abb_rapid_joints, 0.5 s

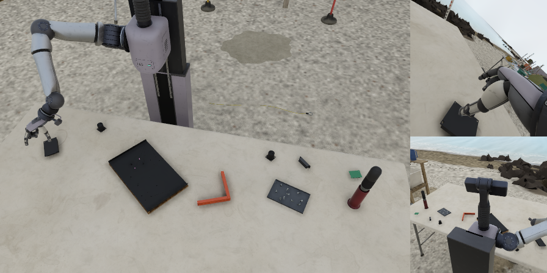R joints 130 52 20 106 45 56 -51, 544 -350 104, 26 -4 -97, 57 -80 19, 51, tips 13 -4 104, 13 83 105, 5 37 62, -9 34 55. Torso joints 727. Base. Camera 1229 541 1125, -64 -15 -76, -22 98 -1
MoveAbsJ [130.1,52.1,19.6,106.0,44.8,55.5,-50.7], vmax, fine, tool0;
g_MoveTo 51.1;
Set_thumb [12.5,-4.1,104.4];
Set_index [12.9,82.7,105.0];
Set_middle [5.2,36.6,62.2];
Set_ring [-8.7,33.9,55.1];
Set_torso [727.0];
Set_base [0.0,0.0,0.0];

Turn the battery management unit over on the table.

MoveAbsJ [130.7,60.7,26.6,105.9,60.0,64.4,-73.5], vmax, fine, tool0;
Set_thumb [12.5,-3.9,104.4];
Set_index [12.9,82.9,105.0];
Set_ring [-8.7,33.9,55.2];
Set_base [-0.1,0.2,0.0];
